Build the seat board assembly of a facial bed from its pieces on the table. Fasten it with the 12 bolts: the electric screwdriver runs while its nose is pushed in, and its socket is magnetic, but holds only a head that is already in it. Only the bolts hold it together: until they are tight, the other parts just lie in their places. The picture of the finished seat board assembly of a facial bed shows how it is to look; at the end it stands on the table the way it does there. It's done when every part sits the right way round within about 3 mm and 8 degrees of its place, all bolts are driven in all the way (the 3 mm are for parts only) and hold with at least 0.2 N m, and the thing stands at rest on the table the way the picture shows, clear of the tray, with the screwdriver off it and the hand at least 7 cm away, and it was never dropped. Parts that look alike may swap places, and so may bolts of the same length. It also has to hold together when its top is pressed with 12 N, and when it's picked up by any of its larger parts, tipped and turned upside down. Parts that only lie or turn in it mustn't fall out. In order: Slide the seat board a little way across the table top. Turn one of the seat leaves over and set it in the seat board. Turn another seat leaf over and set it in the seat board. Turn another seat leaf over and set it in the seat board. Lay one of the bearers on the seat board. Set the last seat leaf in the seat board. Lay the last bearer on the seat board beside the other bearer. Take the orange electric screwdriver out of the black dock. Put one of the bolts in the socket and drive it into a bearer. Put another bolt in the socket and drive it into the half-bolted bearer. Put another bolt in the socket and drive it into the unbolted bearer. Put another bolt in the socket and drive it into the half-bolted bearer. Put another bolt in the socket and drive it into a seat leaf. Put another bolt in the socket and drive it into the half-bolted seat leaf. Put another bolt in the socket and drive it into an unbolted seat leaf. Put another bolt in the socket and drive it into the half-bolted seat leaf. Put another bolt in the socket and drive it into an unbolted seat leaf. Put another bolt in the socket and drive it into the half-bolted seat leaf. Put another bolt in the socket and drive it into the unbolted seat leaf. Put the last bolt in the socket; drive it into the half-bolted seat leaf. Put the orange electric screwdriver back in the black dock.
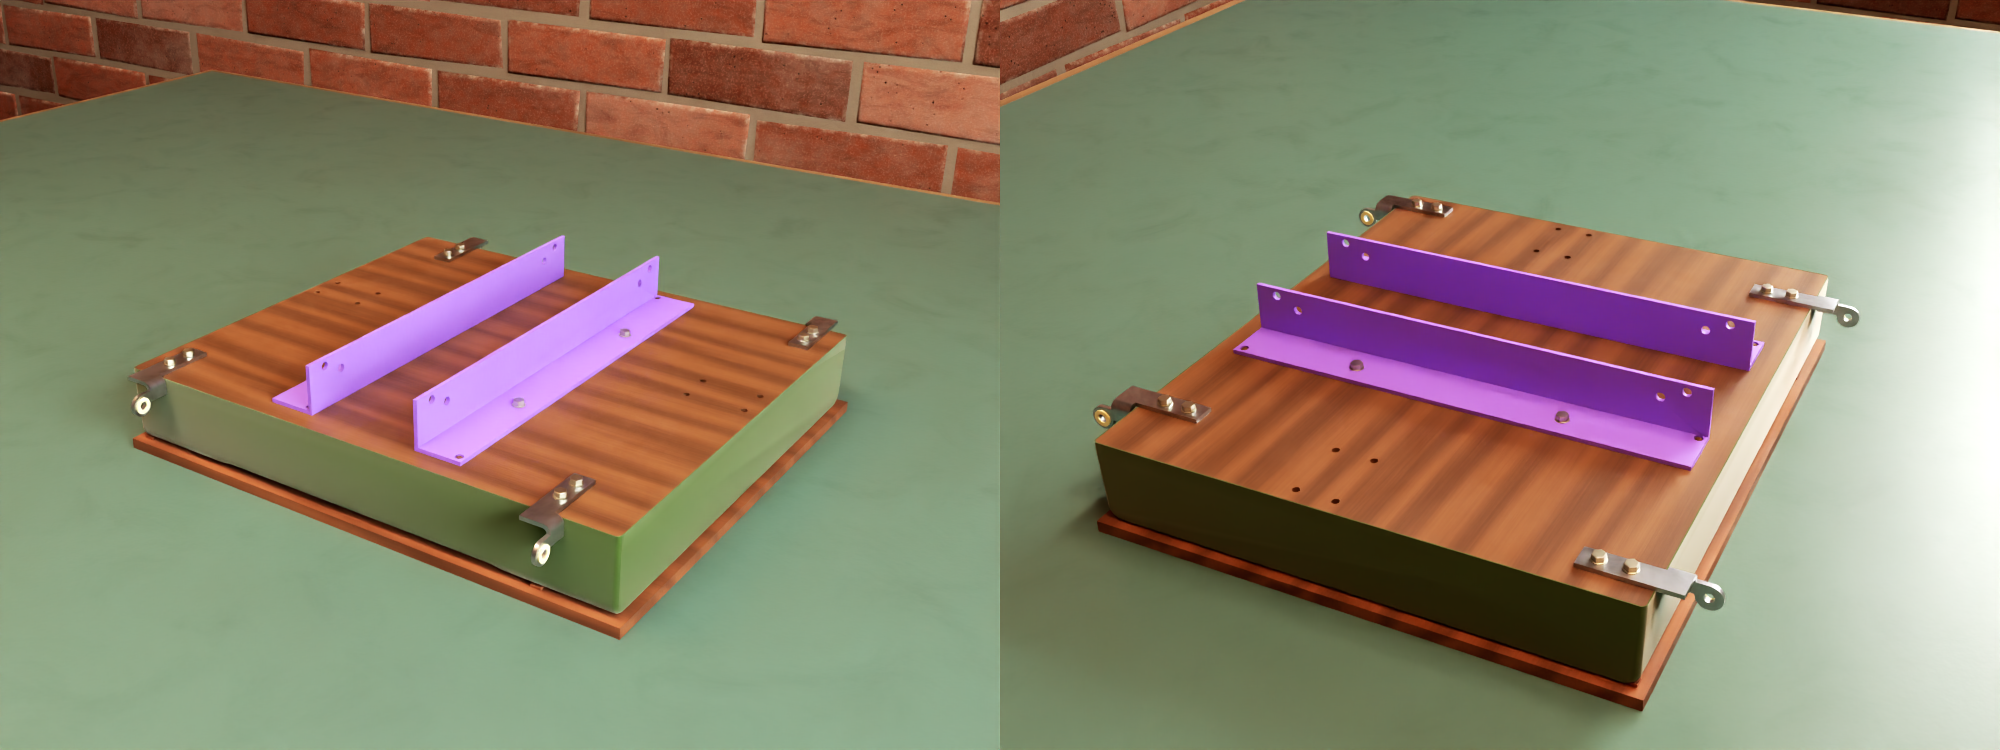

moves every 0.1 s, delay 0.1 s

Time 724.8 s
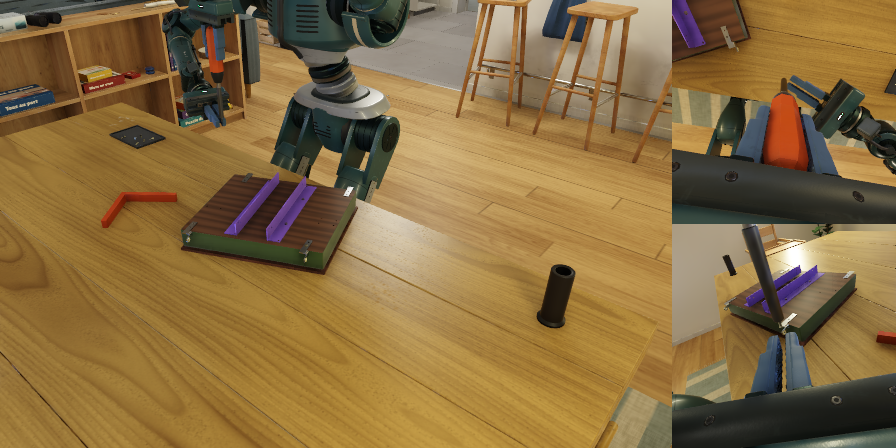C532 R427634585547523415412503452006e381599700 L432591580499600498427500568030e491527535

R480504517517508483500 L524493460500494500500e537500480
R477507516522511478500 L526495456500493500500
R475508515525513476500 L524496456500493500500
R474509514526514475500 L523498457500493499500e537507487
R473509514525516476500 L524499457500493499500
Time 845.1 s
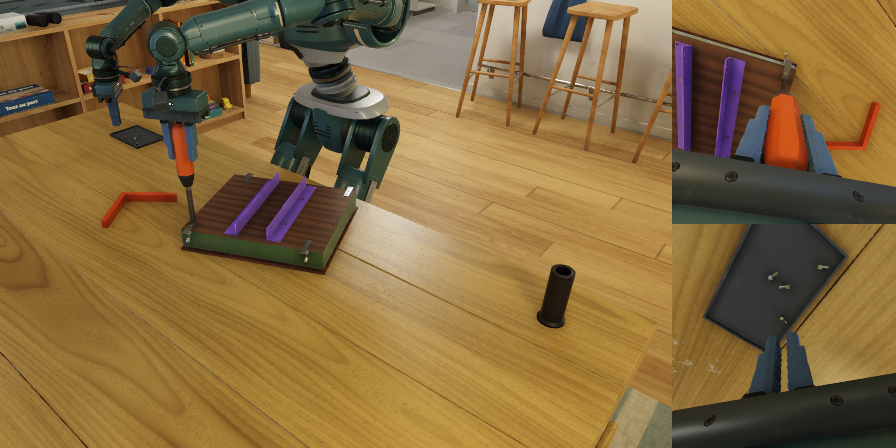C532 R342655636501600499512499401008e373573700 L429617497500600498402500521030e498549522

L500505500
L500506500
hold
hold
hold
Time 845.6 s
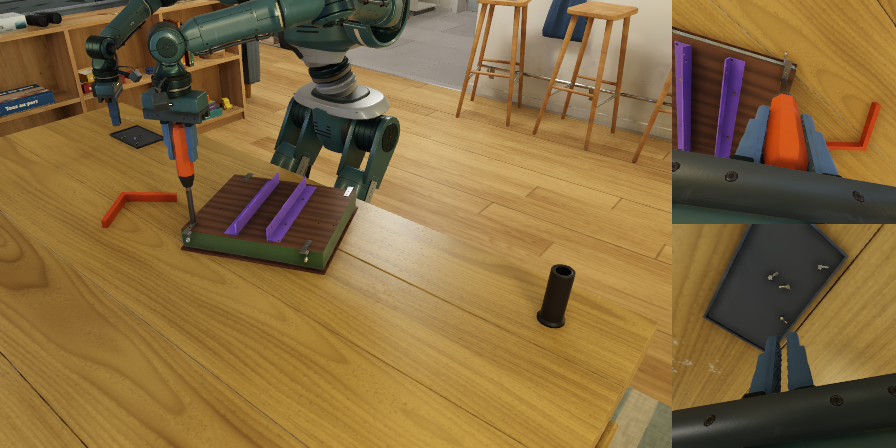C532 R342655636501600499512499401008e373573700 L429617497500600498402500521030e498549522

hold
L500506500
hold
hold
hold
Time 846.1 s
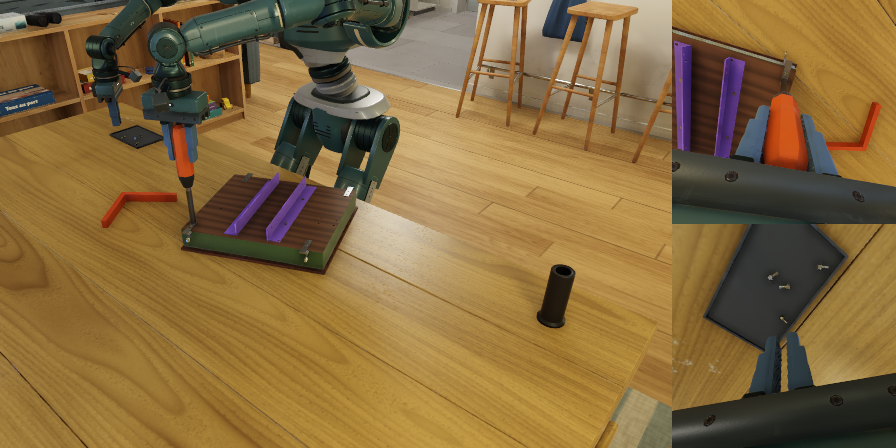C532 R342655636501600499512499401008e373573700 L429617497500600498402500521030e498549522

hold
hold
hold
hold
hold
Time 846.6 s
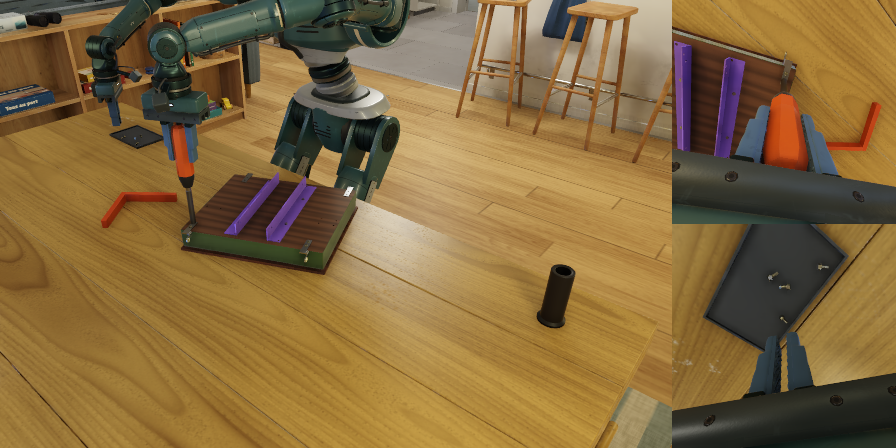C532 R342655636501600499512499401008e373573700 L429618497500600498402500521030e498549521

hold
hold
hold
hold
hold
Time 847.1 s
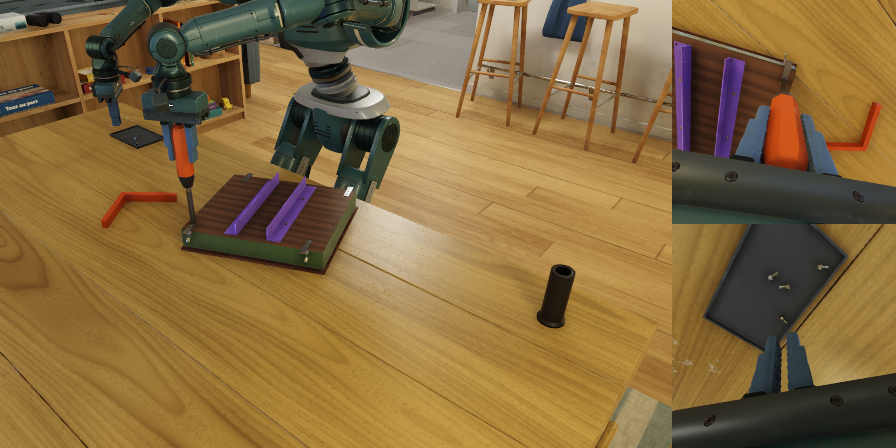C532 R342655636501600499512499401008e373573700 L429618497500600498402500521030e498549521

hold
hold
hold
hold
hold
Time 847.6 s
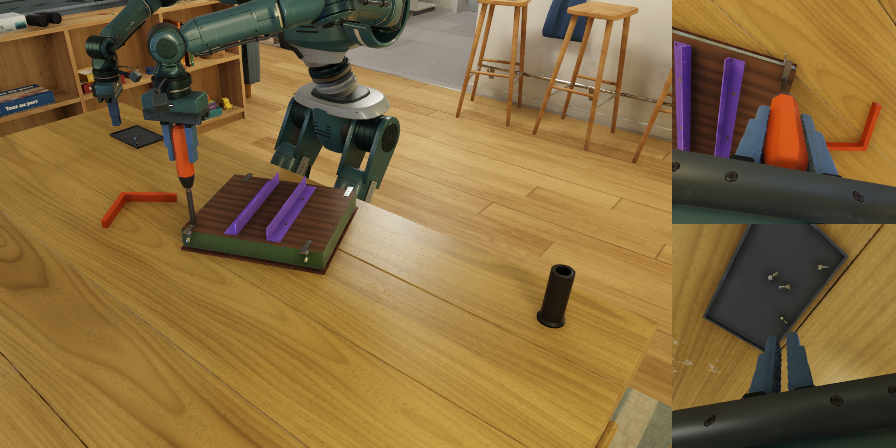C532 R342655636501600499512499401008e373573700 L429618497500600498402500521030e498549521

hold
hold
hold
hold
hold
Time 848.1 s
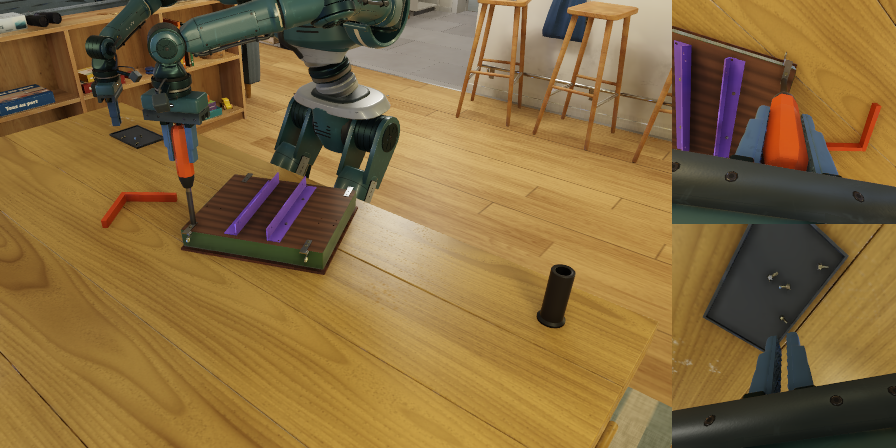C532 R342655636501600499512499401008e373573700 L429618497500600498402500521030e498549522

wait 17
L500504500
R501500499500505500500 L500502500
R502500499500513500500 L500500499
R503500500500523499500 L500497499
R504500500499531499500 L500492501
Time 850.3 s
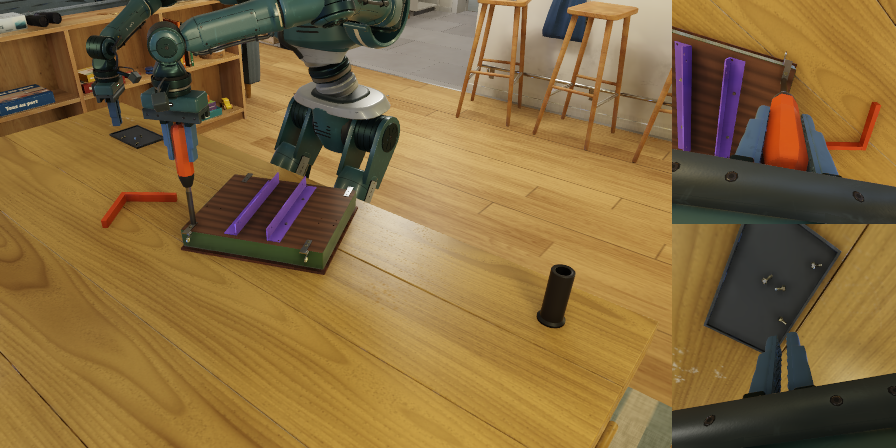C532 R343655636501600499499499400008e373573700 L429617497500600499402500521030e498549522

R505500500499536499500 L500485506499503500500
R506499500499538499500 L500478515500506500500
R506500501499539498500 L499480528500511500500
R505500500499539498500 L497483539500516500500
R506500500499539498500 L497484546500519500500
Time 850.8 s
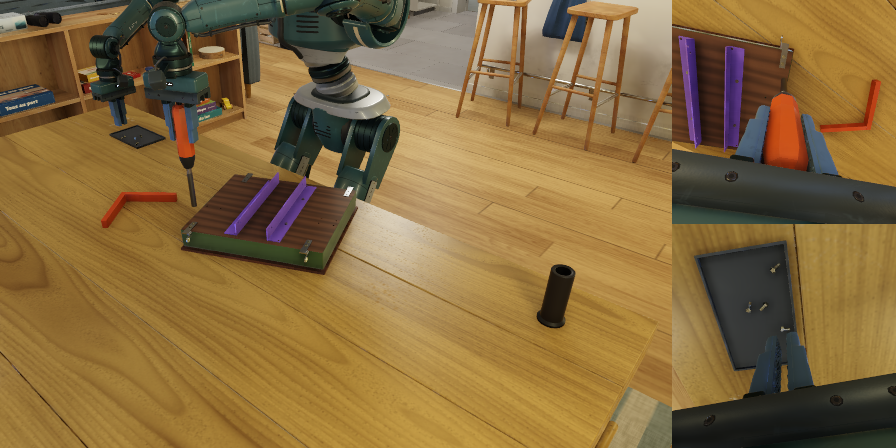C532 R345655636502600496435499424008e374573702 L428609505500600498406500533030e500544522

R506500500499540498500 L498484551501521500500e503483505
R506500500500539497500 L499485551501522500500
R505500500500539497500 L498485549500522500500
R505500500500539497500 L498485550500521500500
R506500500500539497500 L498484552500521500500
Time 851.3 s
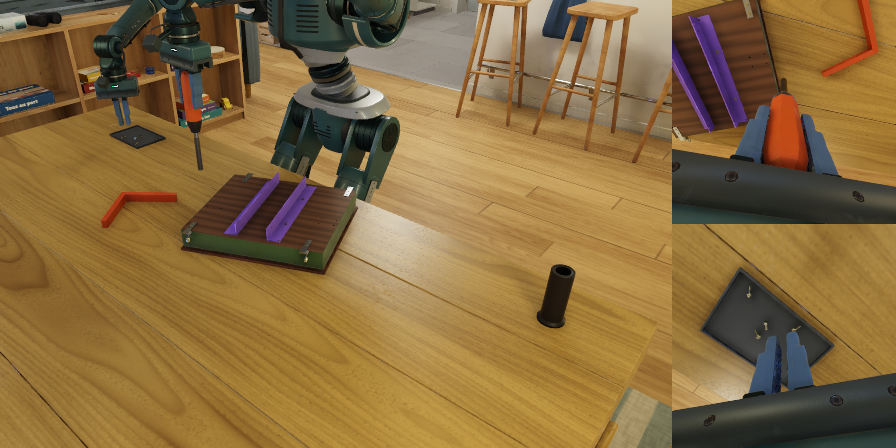C532 R347655637503600493401502489008e375572704 L427601532499600498426500568030e501536524

R506500500500539497500 L499485553500522500500e490487511
R505500500500539497500 L500486551501522499500
R505500499500540496500 L500487552501521499500
R505500499501539496500 L499487551500521500500
R505500500501539496500 L498487548500521500500
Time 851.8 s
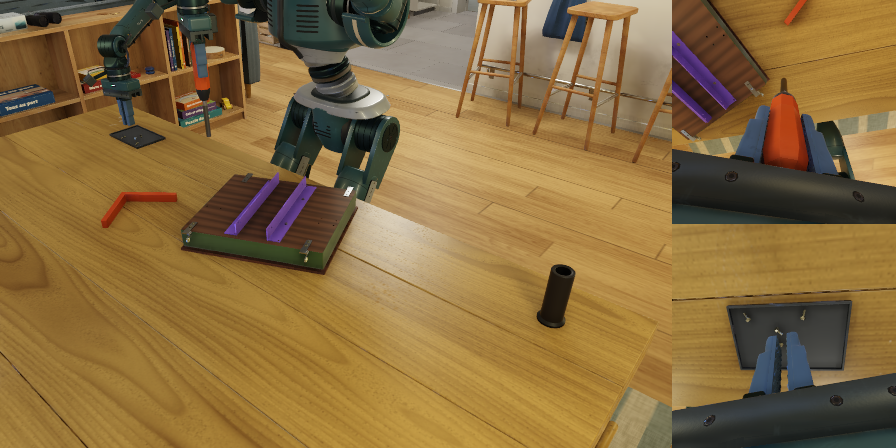C532 R351655637504600491420509559008e376572705 L427594561499600499459501591030e496530530

R505500500501539496500 L498487544500519500500e484491516
R505500500501539495500 L498490533501514500500
R506500500501539495500 L499493521501509500500
R506500500501539495500 L500496510500504500500
R506500499501539495500 L500498503
